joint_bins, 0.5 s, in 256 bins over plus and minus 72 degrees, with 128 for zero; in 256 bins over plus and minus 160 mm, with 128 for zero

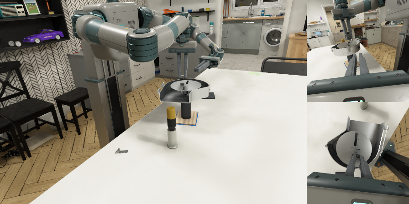R joints 81 18 -82 117 -94 99 -8, 472 -9 237, -1 -1 -100, -96 -28 2, 17. L joints 51 66 -81 99 -18 63 -111, 458 219 201, -17 -97 -15, -98 17 0, 10. Torso joints 752. Base. Camera 925 -927 563, -52 74 -42, 83 55 -8

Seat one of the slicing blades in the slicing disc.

127 127 127 127 127 128 127 0 128 128 128 128 128 128 128 20 128 128 128 128
